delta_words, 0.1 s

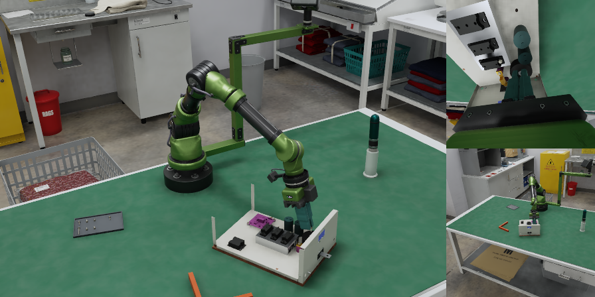R 194 829 1139, 21 97 -15, 59 -1 81, 5. Camera 905, -2 46 89, 100 4 0

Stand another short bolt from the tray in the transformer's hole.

R right 3 down 9 near 2 tipnear 1 tipright 1 open 1
